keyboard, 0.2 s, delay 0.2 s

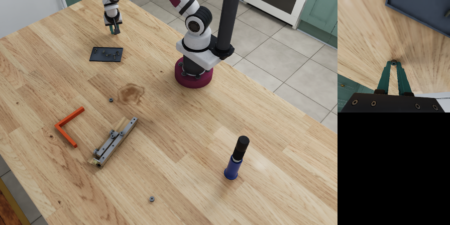R -279 923 1206, -11 90 42, -97 -1 -24, 16. Camera 940, 0 80 60, 100 0 0

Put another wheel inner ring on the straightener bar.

> r5 x7
